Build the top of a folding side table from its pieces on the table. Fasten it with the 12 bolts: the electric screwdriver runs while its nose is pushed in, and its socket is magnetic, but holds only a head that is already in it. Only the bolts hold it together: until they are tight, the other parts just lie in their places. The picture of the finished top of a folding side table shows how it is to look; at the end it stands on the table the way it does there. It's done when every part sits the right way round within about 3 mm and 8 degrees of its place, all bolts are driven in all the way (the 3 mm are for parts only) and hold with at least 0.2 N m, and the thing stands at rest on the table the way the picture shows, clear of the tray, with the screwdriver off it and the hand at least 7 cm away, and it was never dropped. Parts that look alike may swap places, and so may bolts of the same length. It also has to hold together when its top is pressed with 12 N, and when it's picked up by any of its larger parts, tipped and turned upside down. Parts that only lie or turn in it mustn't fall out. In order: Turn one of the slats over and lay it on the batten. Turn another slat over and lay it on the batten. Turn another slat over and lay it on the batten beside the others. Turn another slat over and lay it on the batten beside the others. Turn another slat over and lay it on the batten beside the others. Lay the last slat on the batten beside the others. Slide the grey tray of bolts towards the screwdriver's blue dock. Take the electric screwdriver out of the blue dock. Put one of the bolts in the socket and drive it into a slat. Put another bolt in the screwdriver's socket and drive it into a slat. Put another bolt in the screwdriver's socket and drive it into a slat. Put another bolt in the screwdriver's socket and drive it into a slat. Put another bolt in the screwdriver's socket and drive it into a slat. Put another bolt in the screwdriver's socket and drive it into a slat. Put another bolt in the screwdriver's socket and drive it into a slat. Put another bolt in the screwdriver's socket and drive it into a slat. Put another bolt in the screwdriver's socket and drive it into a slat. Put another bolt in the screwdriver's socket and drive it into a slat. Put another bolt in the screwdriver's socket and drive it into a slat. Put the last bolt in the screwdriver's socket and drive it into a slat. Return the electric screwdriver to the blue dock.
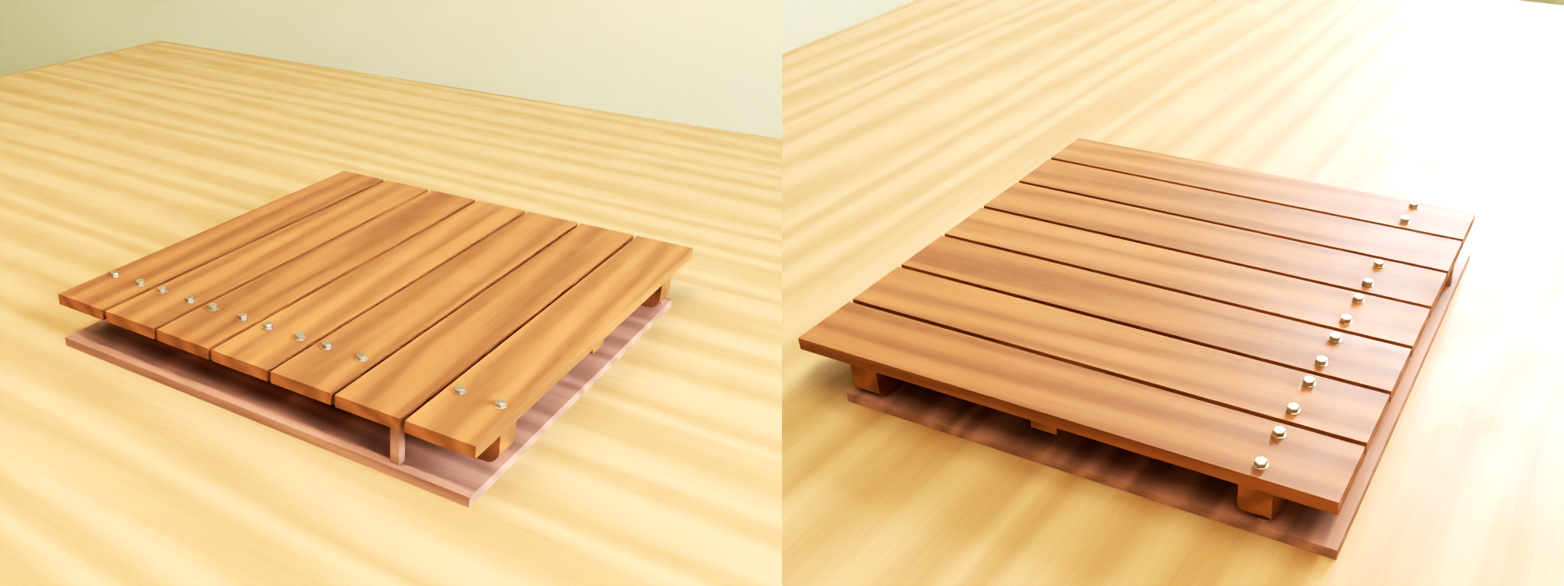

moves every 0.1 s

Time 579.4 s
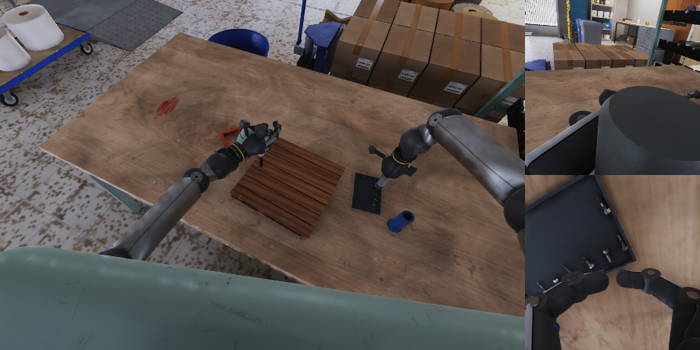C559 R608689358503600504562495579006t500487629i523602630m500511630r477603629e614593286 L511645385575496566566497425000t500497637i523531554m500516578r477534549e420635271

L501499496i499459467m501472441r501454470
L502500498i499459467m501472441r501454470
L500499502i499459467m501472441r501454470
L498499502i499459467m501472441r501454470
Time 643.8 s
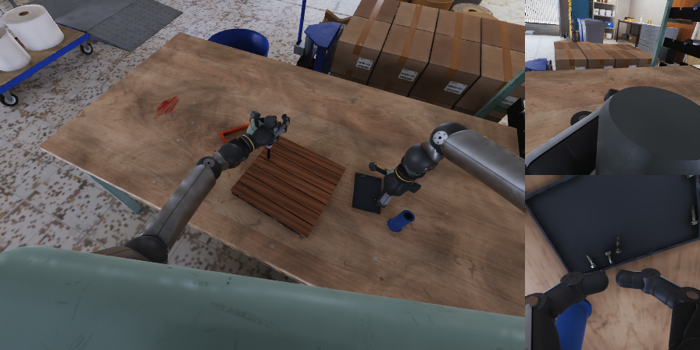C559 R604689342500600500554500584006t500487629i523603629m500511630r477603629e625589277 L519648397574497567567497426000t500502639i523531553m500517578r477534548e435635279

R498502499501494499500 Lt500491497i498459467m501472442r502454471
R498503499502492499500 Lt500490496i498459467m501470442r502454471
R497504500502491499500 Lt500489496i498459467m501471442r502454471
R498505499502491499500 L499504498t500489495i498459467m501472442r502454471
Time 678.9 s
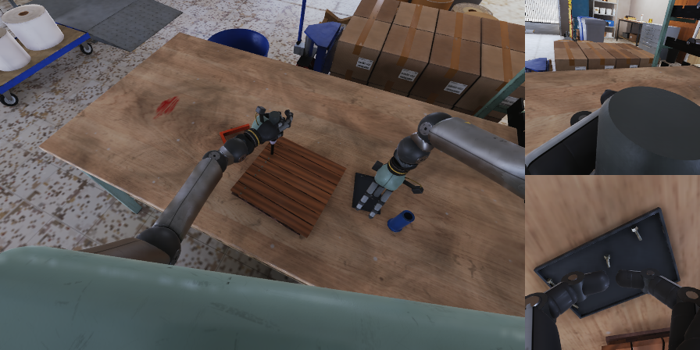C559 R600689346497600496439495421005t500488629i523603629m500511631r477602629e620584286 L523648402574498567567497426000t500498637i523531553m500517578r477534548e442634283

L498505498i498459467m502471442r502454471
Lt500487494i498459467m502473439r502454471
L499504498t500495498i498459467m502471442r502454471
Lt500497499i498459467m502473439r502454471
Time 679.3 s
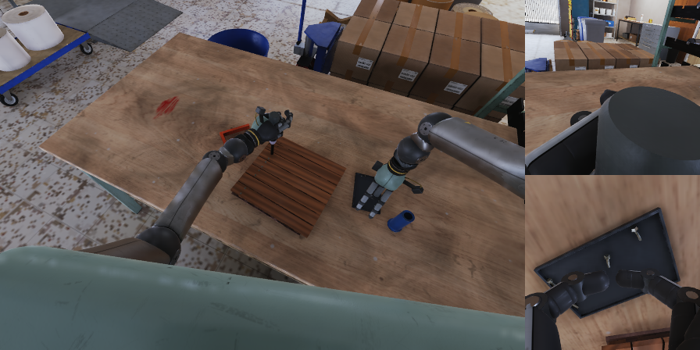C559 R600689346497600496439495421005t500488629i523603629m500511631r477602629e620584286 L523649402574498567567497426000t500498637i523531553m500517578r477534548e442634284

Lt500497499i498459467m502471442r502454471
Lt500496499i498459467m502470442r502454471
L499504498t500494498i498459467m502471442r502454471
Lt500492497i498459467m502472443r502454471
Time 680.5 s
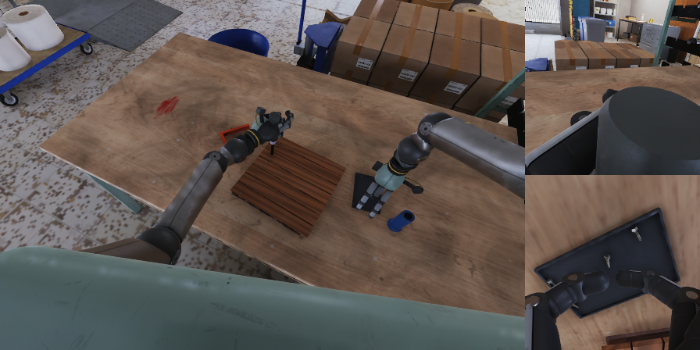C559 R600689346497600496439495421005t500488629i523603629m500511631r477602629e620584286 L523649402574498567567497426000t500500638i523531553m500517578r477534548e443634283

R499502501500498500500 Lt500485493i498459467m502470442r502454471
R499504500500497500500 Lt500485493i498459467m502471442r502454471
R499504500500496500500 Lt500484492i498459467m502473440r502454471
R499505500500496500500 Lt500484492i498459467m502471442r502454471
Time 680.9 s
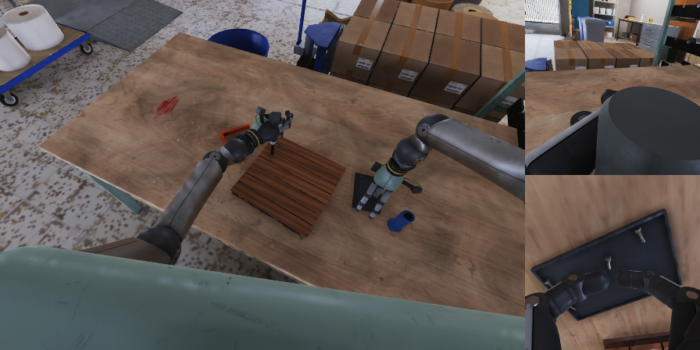C559 R600691347497600496442495419005t500488629i523603629m500511631r477602629e619585287 L523649402574498567567497426000t500498638i523531553m500517578r477534548e443634284

R499505500500496500500 Lt500483492i498459467m502471442r502454471
R498505500500497500500 Lt500491496i498459467m502473440r502454471
R498504500 Lt500495498i498459467m502471442r502454471
R499505500501498500500 Lt500497499i498459467m502472442r502454471
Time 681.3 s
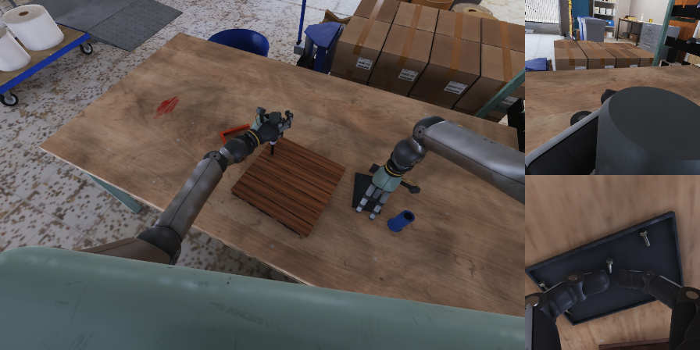C559 R599693347497600496446494416005t500488629i523603629m500511631r477602629e618586288 L523649402574498567567497426000t500499638i523531553m500517578r477534548e443634284

R500505500 Lt500496499i498459467m502473440r502454471
R500504499 Lt500492497i498459467m502474441r502454471
R499503499 Lt500490496i498459467m502474441r502454471
R499502500 Lt500489495i498459467m502471442r502454471
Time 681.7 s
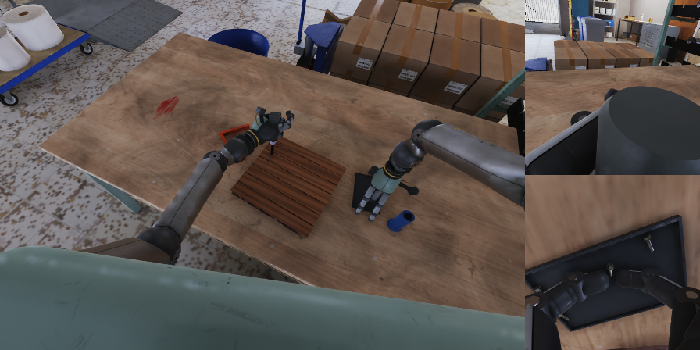C559 R600695347496600496447495415005t500488629i523603629m500511631r477602629e617587287 L523649402574498567567497426000t500502639i523531553m500517578r477534548e442634284

R499501500 Lt500488494i498459467m502471442r502454471
R499501500 Lt500487494i498459467m502472442r502454471
Lt500487494i498459467m502473442r502454471
R499501499 Lt500487494i498459467m502470442r502454471
R499499499 Lt500486494i498459467m502471442r502454471
Rt500500501 Lt500486494i498459467m502472443r502454471
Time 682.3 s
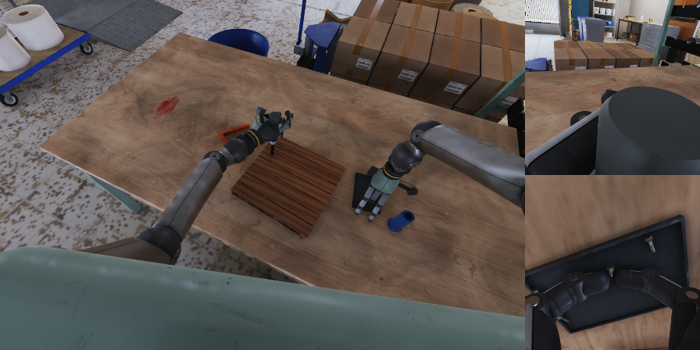C559 R599696347497600496447495415005t500488629i523603629m500511631r477602629e617587288 L523649402574498567567497426000t500498638i523531553m500517578r477534548e443634284

Lt500485494i498459467m502473443r502454471
Lt500487494i498459467m502473439r502454471
Li498459467m502471442r502454471
Lt500486493i498459467m502471442r502454471
Li498459467m502471442r502454471
Lt500485493i498459467m502473440r502454471
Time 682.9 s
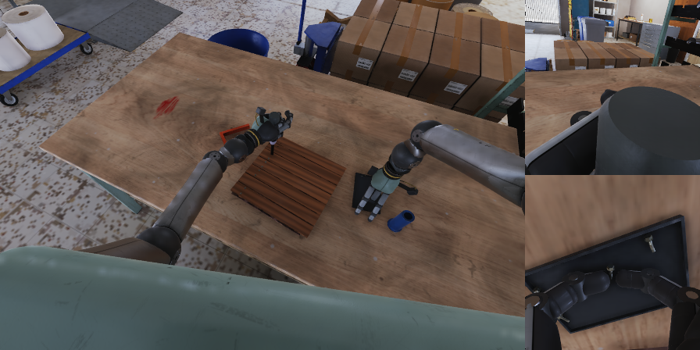C559 R599696347497600496447495415005t500488629i523603629m500511631r477602629e617587288 L523649402574498567567497426000t500498637i523531553m500517578r477534548e443634284

Li498459467m502471442r502454471
R499500499t500499501 Lt500484493i498459467m502471442r502454471
R499501499 Lt500494497i498459467m502473440r502454471
Lt500496498i498459467m502471442r502454471
Rt500501501m500499500 Lt500497499i498459467m502471442r502454471
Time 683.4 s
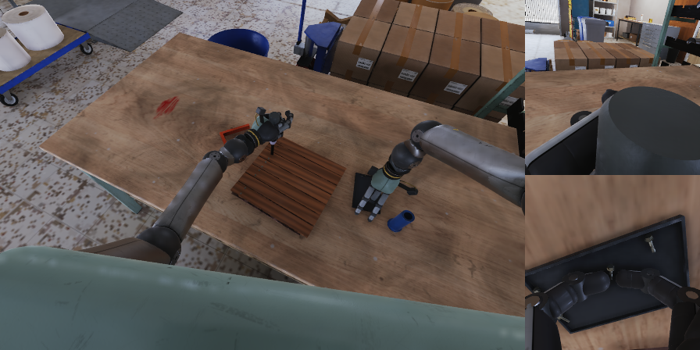C559 R600696347497600497447495415005t500488629i523603629m500511631r477602629e617587288 L523649402574498567567497426000t500500638i523531553m500517578r477534548e443634284

Rt500504500m500495500 Lt500496499i498459467m502473440r502454471
Lt500494498i498459467m502474441r502454471
R499500499t500504500m500495500 Lt500492497i498459467m502470442r502454471
Rt500503501 Lt500491496i498459467m502471442r502454471
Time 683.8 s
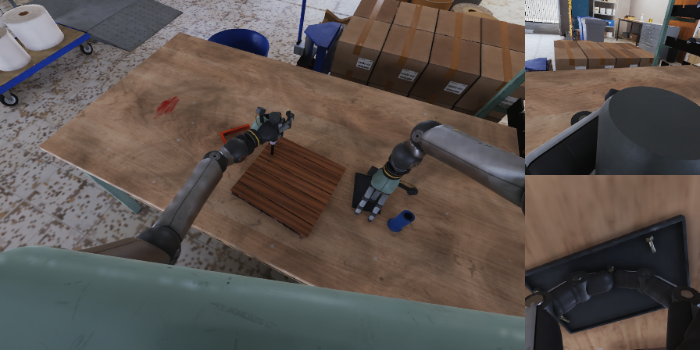C559 R600696347497600497447495415000t500492628i523603629m500507631r477602629e617587288 L523649402574498567567497426000t500502639i523531553m500517578r477534548e443634284

Rt500500499i500499501m500497498r500499501 Lt500490496i498459467m502472442r502454471
Rt500501498i500494505m500495496r500495504 Lt500489495i498459467m502470442r502454471
Rr500494505 Lt500488495i498459467m502471442r502454471
Rt500503498i500494505m500493496r500494505 Lt500487495i498459467m502472442r502454471
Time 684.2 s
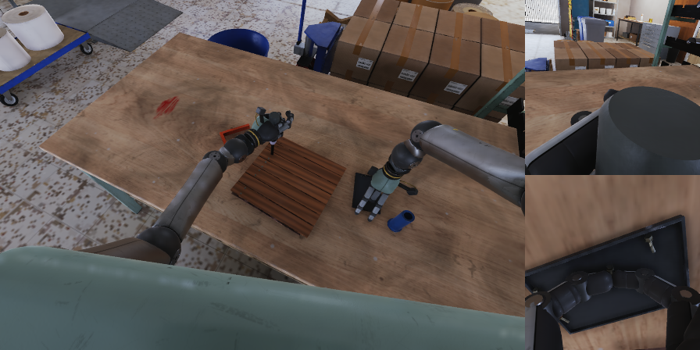C559 R600696347497600496447495415000t500491628i523599633m500506630r477599632e617587288 L523649402574498567567497426000t500501638i523531553m500517578r477534548e443634284

Ri500494505m500494497r500494505e496505501 Lt500487495i498459467m502472442r502454471
Ri500494505r500493505 Lt500487494i498459467m502470442r502454471
Ri500493505r500493505 Lt500486494i498459467m502471442r502454471
Rr500493504 Lt500485493i498459467m502472443r502454471
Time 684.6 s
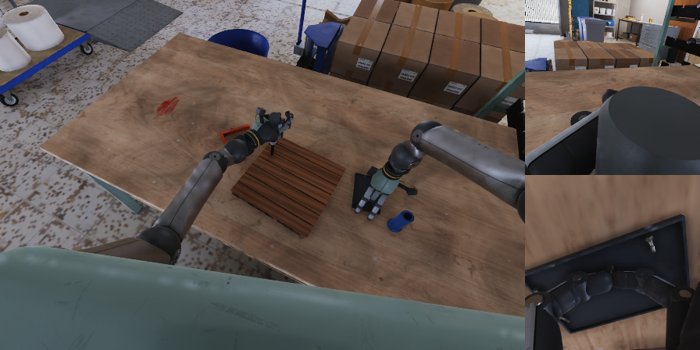C559 R599696347496600496447495415000t500491628i523592638m500506630r477591638e617588287 L523650402574498567567497426000t500499638i523531553m500517578r477534548e443634284

Rr500493504 Lt500485493i498459467m502473443r502454471
Ri500496503r500493504 Lt500484492i498459467m502470442r502454471
Ri500495503r500493504 Lt500484492i498459467m502471442r502454471
Ri500496502r500493504 Lt500483492i498459467m502473440r502454471
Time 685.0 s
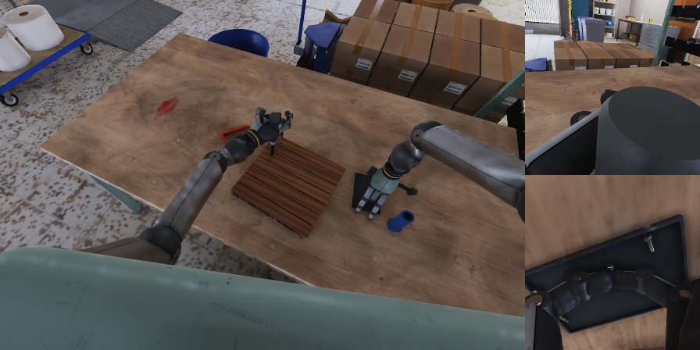C559 R599696347496600496447495415000t500491628i523589640m500505630r477587640e617588287 L523650402574498567567497426000t500498637i523531553m500517578r477534548e443634284

R500500500500500499500i500499501r500493504 Lt500492497i498459467m502471442r502454471
Ri500496502m500495498r500493504 Lt500496498i498459467m502471442r502454471
R500501500t500503499i500497502m500496498r500495503 Lt500497499i498459467m502473440r502454471
Ri500499500r500497502 Lt500494497i498459467m502471442r502454471
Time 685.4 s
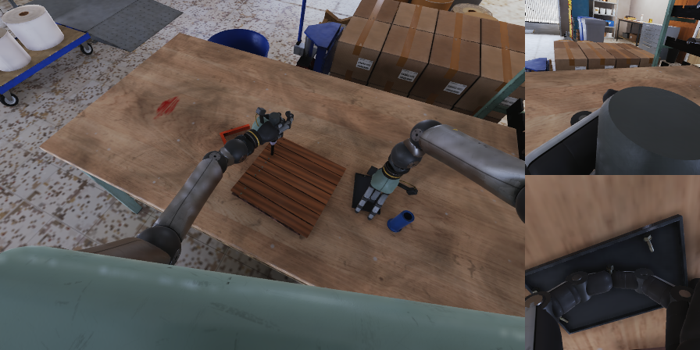C559 R599696347497600495447494415000t500491628i523588641m500505630r477586641e616588288 L523650402574498567567497426000t500501638i523531553m500517578r477534548e443634284

Rr500498501 Lt500491497i498459467m502472443r502454471
Rr500499501 Lt500490496i498459467m502472443r502454471
Ri500497501r500499500 Lt500489496i498459467m502472440r502454471
R500499500 L499504498t500488495i498459467m502472440r502454471
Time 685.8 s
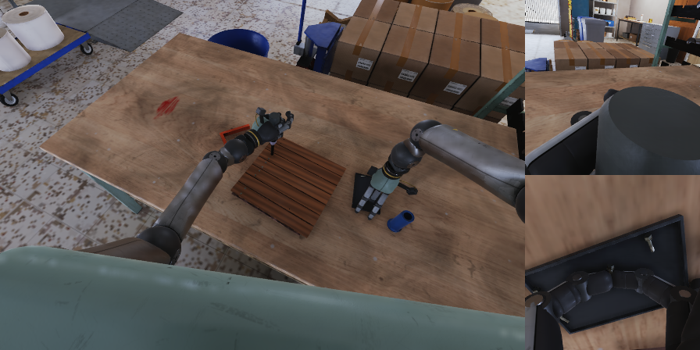C559 R600696347497600495447494415000t500491628i523588640m500505630r477587641e616588288 L523650402574498567567497426000t500501638i523531553m500517578r477534548e443634284

R500494499i500497502r500499500 L499502498t500487495i498459467m502474441r502454471
R499487499r500498501 L498500498t500487494i498459467m502470442r502454471
R499479500t500503498r500498501 L498496498t500486494i498459467m502471442r502454471
R497474500502505502500t500504498i500496502m500495497r500496502 L499491498t500486493i498459467m502472442r502454471
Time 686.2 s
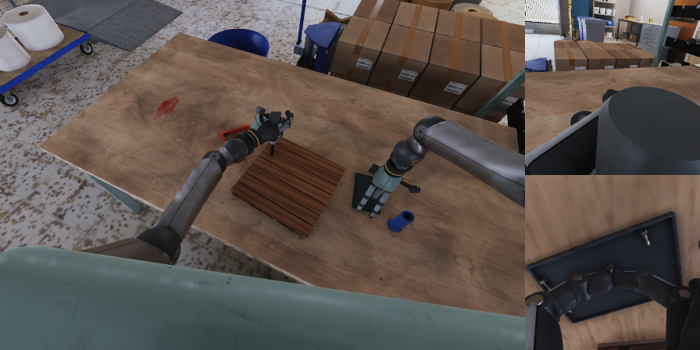C559 R599691347497600496447495415000t500491628i523585642m500505630r477585641e618586286 L522649402574498567567497426000t500500638i523531553m500517578r477534548e442634283

R491471501504516506500r500495503 L499485498t500485493i498459467m502473442r502454471
R487473500505527510500i500496502r500495503 L501477497501500499500t500487494i498459467m502470442r502454471
R484481501505533514500i500496502r500496502 L504476494i498459467m502473439r502454471
R483488502504536516500i500496502r500497501 L508477492t500487494i498459467m502471442r502454471
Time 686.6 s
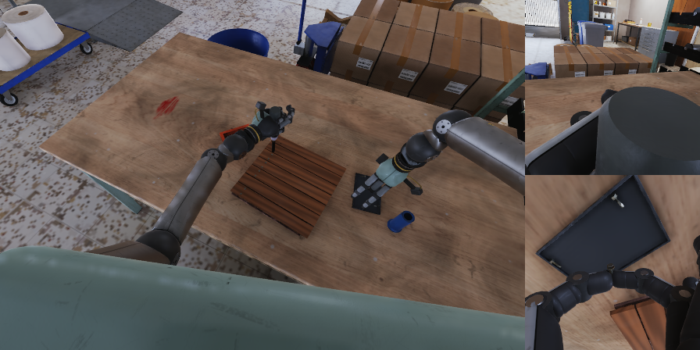C559 R594681348484598506421491439000t500492629i523581644m500505630r477580644e626584277 L523641401574496567567497426000t500499638i523531553m500517578r477534548e443635281

R482489502503537518500r500498501 L513479490t500486493i498459467m502473439r502454471
R481489503501537520500t500503498i500501500m500496498r500501499 L517481487i498459467m502472440r502454471
R482490503499535521500i500503498r500504498 L518482486t500485493i498459467m502473440r502454471
R482490502498534523500i500504498r500505498 L518483486i498459467m502474441r502454471
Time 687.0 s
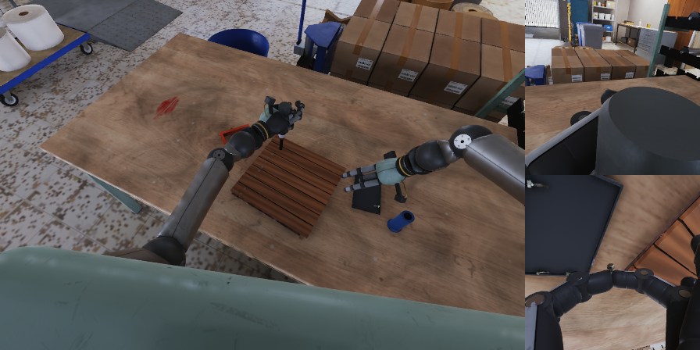C559 R586676350464591522407466488000t500492628i523580644m500505630r477580644e631588266 L530633396574496567567497426000t500498637i523531553m500517578r477534548e446636277

R481490502496533525500i500504498r500504498 L519483485t500484493i498459467m502472442r502454471
R481489502494531526500r500503499 L519482485t500484492i498459467m502474440r502454471
R481489503493530526500i500502499e503509481 L518482485t500490496i498459467m502472442r502454471
R481490503491529528500i500499500m500495498r500499500 L518483486t500495498i498459467m502474440r502454471
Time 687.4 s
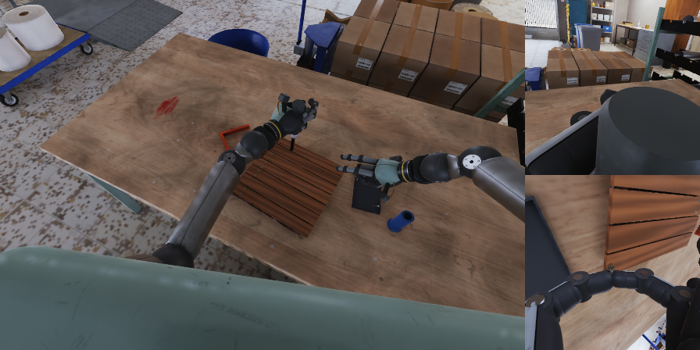C559 R578671352446576537431435533000t500492629i523584642m500506630r477585642e633592256 L539626390574496567567497426000t500498637i523531553m500517578r477534548e451637274

R481490502490527530500i500498501m500495497r500498501 L518482486t500497499i498459467m502473442r502454471
R481489502489525530500i500496502r500497501 L518482486i498459467m502474440r502454471
R480490502487524532500i500496502r500496502 L518482485i498459467m502474441r502454471
R481490503486521532500i500496502r500496502 L517484486500500501500t500493497i498459467m502470442r502454471
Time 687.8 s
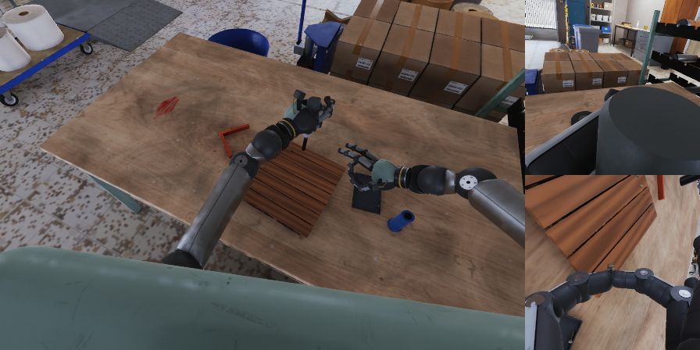C559 R570666354433555549484424563000t500492629i523581644m500505630r477581643e631598248 L547618384574496567567497426000t500502639i523531553m500517578r477534548e456637271

R480491503485519533500r500496502 L517484487t500491496i498459467m502471442r502454471
R480491503485517534500 L515486488t500490496i498459467m502472442r502454471e506499501
R480491503484515535500 L513487489500500500500t500490496i498459467m502472442r502454471e499499505
R480490503483512535500i500499500 L511488490t500489495i498459467m502470442r502454471e498499506
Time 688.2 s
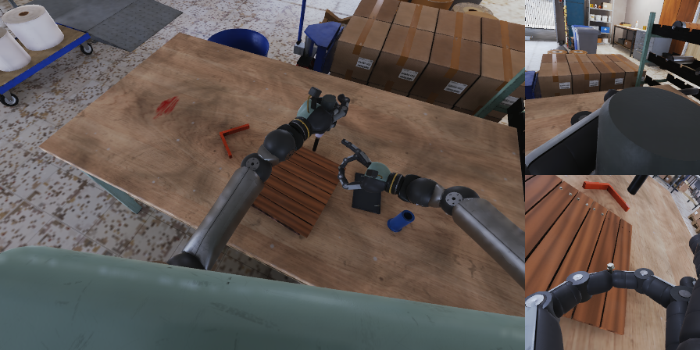C559 R562662356424531557536447577000t500492629i523579645m500505630r477578645e625609243 L554613379574496567567498426000t500501638i523531553m500517578r477534548e458637270

R481490503483510534500 L510489491t500488495i498459467m502471442r502454471
R481492503485507532500 L508492492t500487495i498459467m502472443r502454471
R481493505487505528500 L507495493t500487495i498459467m502472443r502454471e501499503
R481495507490502520500m500495498 L505499495t500487494i498459467m502472440r502454471
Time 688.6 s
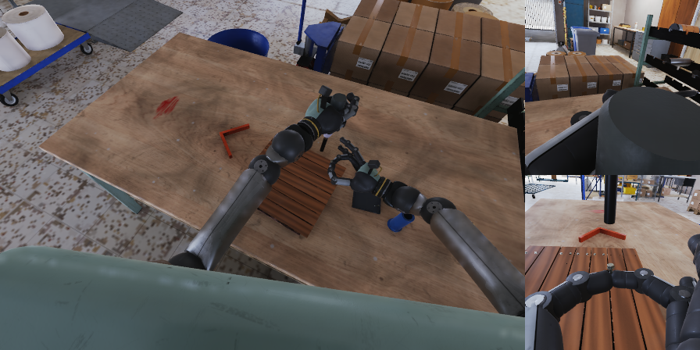C559 R554658358422507562561490579000t500492629i523578645m500505630r477578645e615620242 L559610376574495567567498426000t500500638i523531553m500517578r477534548e459636271

R480498509495501511500 L501502497t500486494i498459467m502473440r502454471e494499506
R484499510t500504497 L499504499t500485493i498459467m502474441r502454471
R489499507 Lt500484493i498459467m502472443r502454471
R494498503 L499501498t500484492i498459467m502472440r502454471
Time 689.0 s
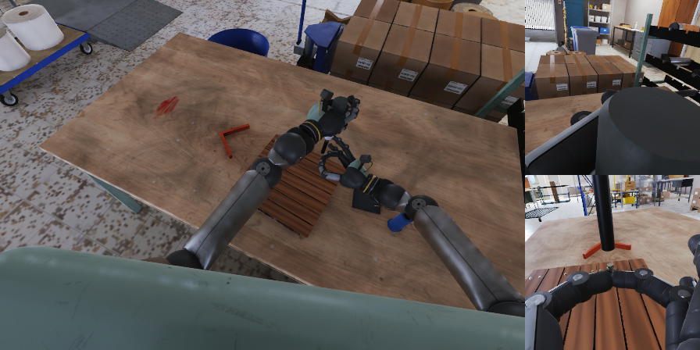C559 R548658362422502562562500578000t500492629i523578645m500505631r477578645e610623245 L559611376574495567567498426000t500499638i523531553m500517578r477534548e458636271

R497499500 L500499498t500483492i498459467m502471442r502454471
R498499499500500500500 Lt500492496i498459467m502471442r502454471
Lt500496498i498459467m502471442r502454471
Lt500497499i498459467m502471442r502454471
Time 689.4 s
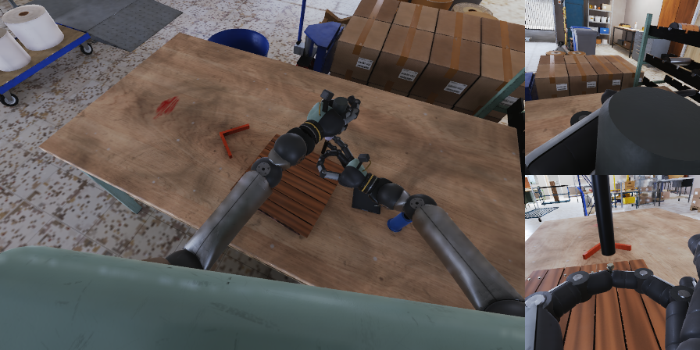C559 R547658363422502562562500578000t500492629i523578645m500505631r477578645e609623246 L560612376574495567567498426000t500499638i523531553m500517578r477534548e458636271

Lt500497499i498459467m502473440r502454471
Lt500494498i498459467m502474441r502454471
Li498459467m502474441r502454471
Lt500491497i498459467m502471442r502454471
Lt500490496i498459467m502472440r502454471
Lt500489496i498459467m502473441r502454471
Rm500496498 Lt500488495i498459467m502471442r502454471
Lt500487495i498459467m502472440r502454471
Lt500487494i498459467m502474441r502454471
Lt500486494i498459467m502470442r502454471
Lt500486493i498459467m502471442r502454471
Lt500485493i498459467m502472442r502454471
Lt500485493i498459467m502473442r502454471
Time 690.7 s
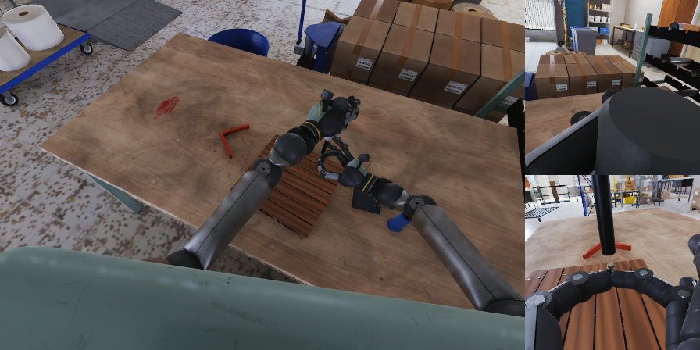C559 R547658362422502562562500578000t500492629i523578645m500505631r477578645e609623245 L560612376574495567567498426000t500499638i523531553m500517578r477534548e458636271

Lt500484492i498459467m502470442r502454471
L498500499t500484492i498459467m502471442r502454471
L498504499499502500500t500483492i498459467m502473440r502454471
L498507500t500491496i498459467m502471443r502454471
L498506500500502501500t500496498i498459467m502471442r502454471
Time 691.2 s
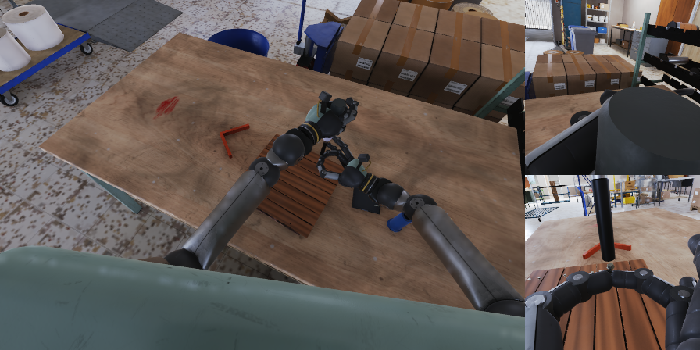C559 R547658363422502562562499578000t500492629i523578645m500505631r477578645e609623246 L559613376575495566566497425000t500498637i523531553m500517578r477534548e457637272

L499505498500502501500t500497499i498459467m502473440r502454471
L499504498t500497499i498459467m502471443r502454471
L499503498t500495499i498459467m502472443r502454471
L500502497t500493498i498459467m502472443r502454471
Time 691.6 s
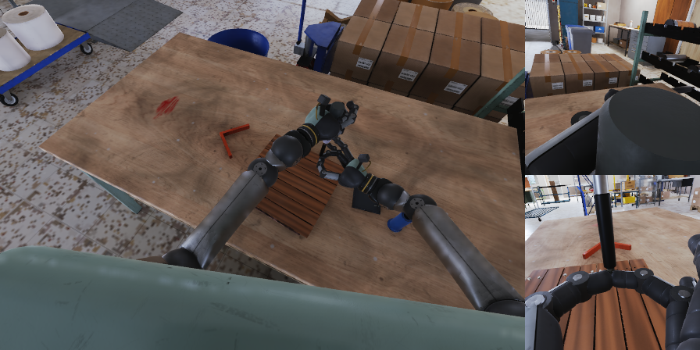C559 R547658362422502562562500578000t500492629i523578645m500505631r477578645e609623245 L559616376576496564564498424000t500502639i523531553m500517578r477534548e456637272

Lt500492497i498459467m502472440r502454471
L500499499t500490496i498459467m502472440r502454471
L499499501t500489496i498459467m502474441r502454471
L497499502t500488495i498459467m502470442r502454471
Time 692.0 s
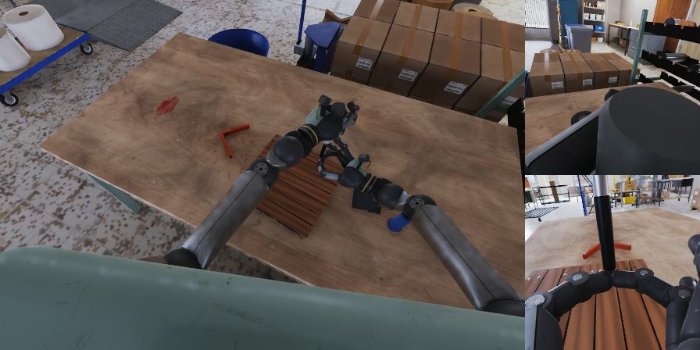C559 R547658362422502562562500578000t500492629i523578645m500506631r477578645e609623245 L560616376576496564564498424000t500502639i523531553m500517578r477534548e456637272

L496499501t500487495i498459467m502471442r502454471
L497498498t500487494i498459467m502472442r502454471
Lt500486494i498459467m502472442r502454471
L501499497t500486493i498459467m502470442r502454471
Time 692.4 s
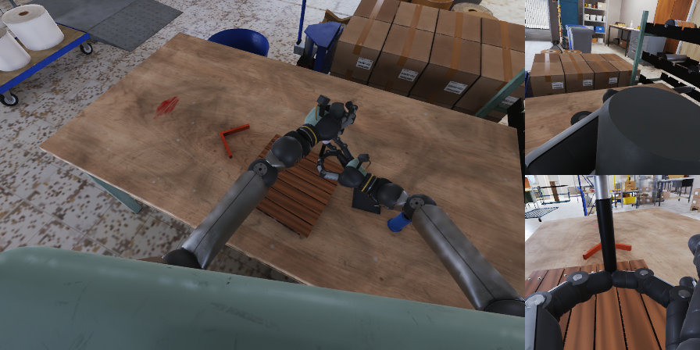C559 R547658362422502562562499578000t500492629i523578645m500506631r477578645e609623245 L559616376576495565565498424000t500500638i523531553m500517578r477534548e456637272

L501499498t500485493i498459467m502471442r502454471
L500500500t500485493i498459467m502472443r502454471
L499501500t500484493i498459467m502473443r502454471
L498500500t500484492i498459467m502474441r502454471
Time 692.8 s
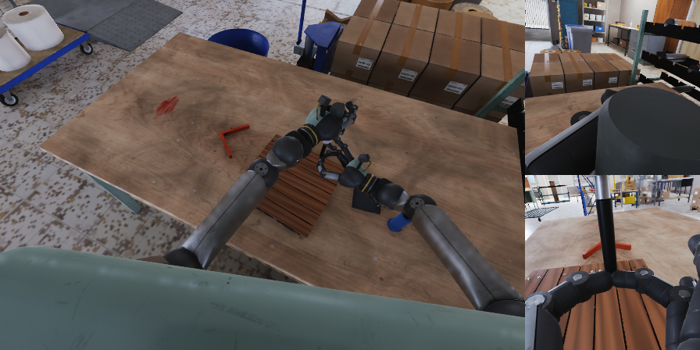C559 R547658362422502562562500578000t500492629i523578645m500506631r477578645e609623245 L560617376576496565564498424000t500498638i523531553m500517578r477534548e456636272

Lt500485493i498459467m502472443r502454471
Lt500494497i498459467m502473443r502454471
Lt500496499i498459467m502474441r502454471
Lt500497499i498459467m502472443r502454471
Lt500493497i498459467m502472440r502454471
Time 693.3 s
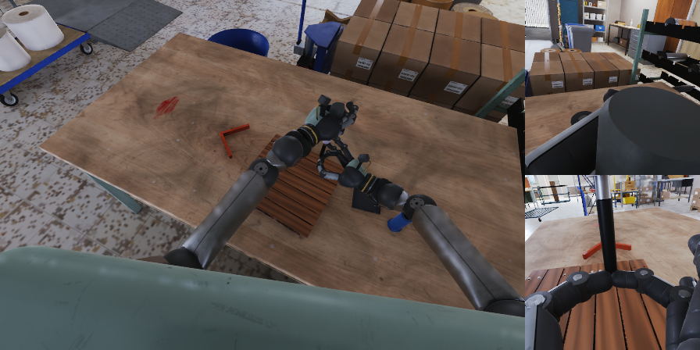C559 R547658362422502562562499578000t500492629i523578645m500506631r477578645e609623246 L560617376576496565565498424000t500502639i523531553m500517578r477534548e456636272

Lt500491496i498459467m502473440r502454471
Lt500489496i498459467m502473441r502454471
Lt500488495i498459467m502474441r502454471
Li498459467m502471442r502454471
Lt500487494i498459467m502471442r502454471
Lt500486494i498459467m502472442r502454471
Rm500496498 Lt500486494i498459467m502473442r502454471
Lt500486494i498459467m502470442r502454471
Lt500485493i498459467m502471442r502454471
Lt500487494i498459467m502472442r502454471
Lt500487494i498459467m502474441r502454471
Lt500486493i498459467m502472443r502454471
Li498459467m502473443r502454471
Lt500485493i498459467m502474441r502454471
Li498459467m502472443r502454471
Lt500484493i498459467m502473443r502454471
Lt500488495i498459467m502474441r502454471
Lt500495498i498459467m502472443r502454471
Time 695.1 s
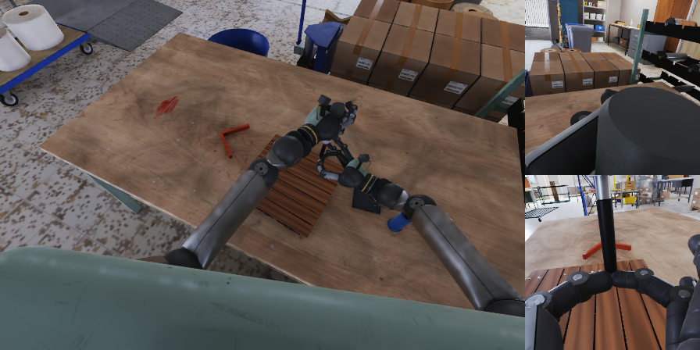C559 R547658362422502562562499578000t500492629i523578645m500506631r477578645e609623245 L560617376576496565565498424000t500498638i523531553m500517578r477534548e456636272

Rt500503498m500498499 Lt500496498i498459467m502473443r502454471
Rt500501500m500499500 Lt500496498i498459467m502474441r502454471
Rt500499500m500501500 Lt500492497i498459467m502471442r502454471
Lt500490496i498459467m502472440r502454471
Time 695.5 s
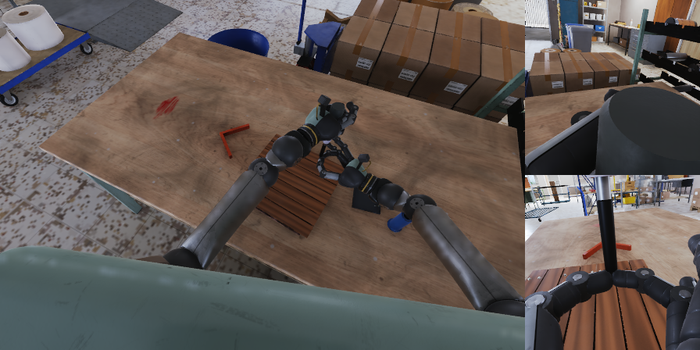C559 R547658362422502562562499578000t500491629i523578645m500506631r477578645e609623245 L560617376576496565564498424000t500502639i523531553m500517578r477534548e456636272

Rt500498500m500501499 Lt500489496i498459467m502474441r502454471
Rt500498500m500502500 Lt500488495i498459467m502470442r502454471
Rt500494500m500505500 Lt500488495i498459467m502471442r502454471
Rt500490500i500512494m500508500r500512494 Lt500487494i498459467m502472442r502454471
Rt500489501i500514492r500514492 Lt500486494i498459467m502472443r502454471
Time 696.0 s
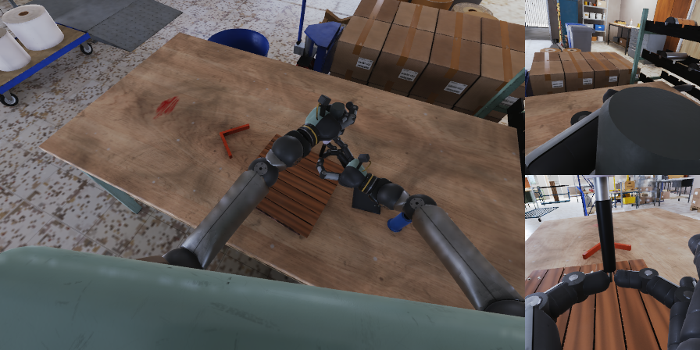C559 R547658363422502562562499578003t500488629i523578645m500509631r477578645e609623246 L560617376576497564564498424000t500500638i523531553m500517578r477534548e456636272

Rt500492500i500514492r500517489 Li498459467m502472440r502454471
Rt500499500i500513491r500513491 Lt500486493i498459467m502471442r502454471
Rt500502500i500510493r500511492 Lt500485493i498459467m502472442r502454471
R501500497t500503500i500509493r500507494 L499496499t500487494i498459467m502473442r502454471
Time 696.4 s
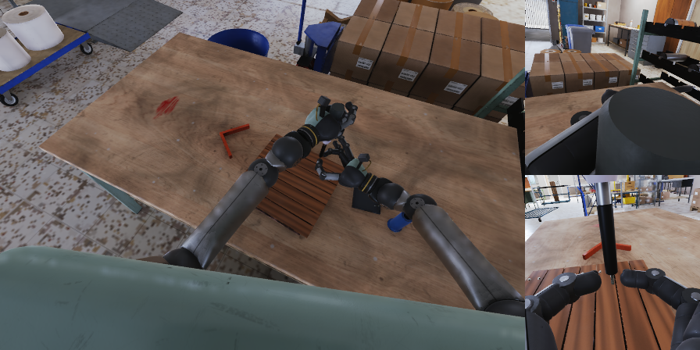C559 R547658363422502562562499578016t500481629i523597634m500515631r477599633e609623245 L560617376576496564564498424000t500499637i523531553m500517578r477534548e456637272

R505499494 L499492499t500487494i498459467m502474441r502454471e498499505
R512498489501500498500r500502498 L495491501t500486494i498459467m502472443r502454471
R520499484502499495500 L488495507i498459467m502473443r502454471
R524500482507498487500t500501500i500501499 L480503514t500485493i498459467m502474441r502454471
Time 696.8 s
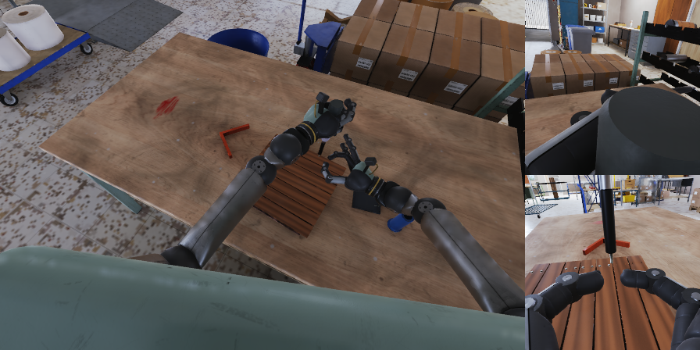C559 R551658359422504562562497578014t500483629i523602630m500515631r477602629e613621241 L559615377576496564564498424000t500499638i523531553m500517578r477534548e454636274

R521502486513497475500 L474512520i498459467m502472443r502454471
R519504490518494466500m500499500 L468518525500499500500t500492496i498459467m502473443r502454471
R518505491519491463500t500501500 L465521527t500496498i498459467m502474441r502454471
R517505491519488463500m500498499 L465522527i498459467m502472443r502454471
